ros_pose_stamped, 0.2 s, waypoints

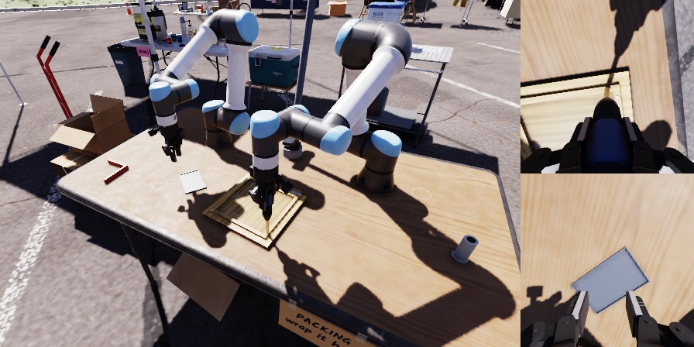R 433 -359 151, 0 0 -100, -96 -28 0, 41. L 545 131 174, 0 1 -100, 97 -25 -1, 33. Camera 1122 430 773, -70 -39 -60, -47 88 -3
right_pose: {position: {x: 0.4331, y: -0.3592, z: 0.1509}, orientation: {x: 0.800, y: -0.600, z: 0.001, w: 0.002}}
right_gripper: {position: 0.0405}
left_pose: {position: {x: 0.5448, y: 0.1308, z: 0.1745}, orientation: {x: -0.792, y: -0.610, z: -0.001, w: 0.004}}
left_gripper: {position: 0.0329}

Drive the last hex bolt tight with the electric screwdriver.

right_pose: {position: {x: 0.4332, y: -0.3591, z: 0.1509}, orientation: {x: 0.800, y: -0.600, z: 0.001, w: 0.002}}
left_pose: {position: {x: 0.5437, y: 0.1312, z: 0.1775}, orientation: {x: -0.792, y: -0.610, z: -0.003, w: 0.002}}
left_gripper: {position: 0.0000}
